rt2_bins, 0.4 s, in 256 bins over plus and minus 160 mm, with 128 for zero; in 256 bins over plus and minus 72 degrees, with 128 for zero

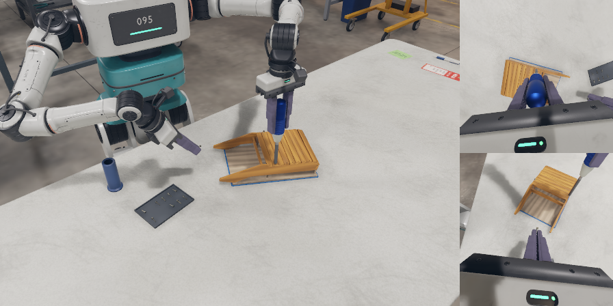R 430 5 121, 1 63 -78, 100 -2 0, 2. L 554 211 206, 2 2 -100, 3 -100 -1, 37. Base. Camera 1227 -339 809, -67 39 -63, 51 86 0

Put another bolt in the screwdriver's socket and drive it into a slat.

0 127 129 128 129 127 129 255 127 128 130 128 128 128 201 128 128 128
